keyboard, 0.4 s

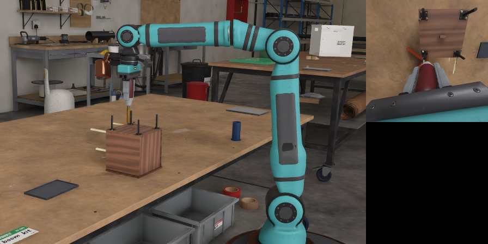R -194 295 1786, -1 100 0, -30 0 -95, 34. Base. Camera 555, 1 21 98, 100 -3 0

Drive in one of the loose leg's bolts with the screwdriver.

> f1 x34
